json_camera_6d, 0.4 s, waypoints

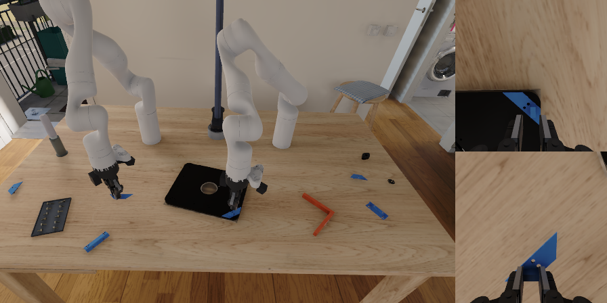R -403 145 897, -4 77 63, 73 45 -51, 17. L 26 174 864, -4 77 64, -27 61 -75, 19. Camera 783, 4 -77 -64
{"right": {"position": [-0.403, 0.145, 0.897], "rotation": [0.680, -0.445, 0.583, 0.732, 0.452, -0.510], "gripper": 0.017}, "left": {"position": [0.026, 0.174, 0.864], "rotation": [0.961, 0.206, -0.182, -0.272, 0.608, -0.746], "gripper": 0.019}}

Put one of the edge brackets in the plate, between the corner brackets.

{"right": {"position": [-0.335, 0.114, 0.892], "rotation": [0.921, -0.224, 0.319, 0.388, 0.603, -0.697], "gripper": 0.000}, "left": {"position": [0.165, 0.157, 0.868], "rotation": [0.897, 0.312, -0.312, -0.439, 0.561, -0.702], "gripper": 0.019}}
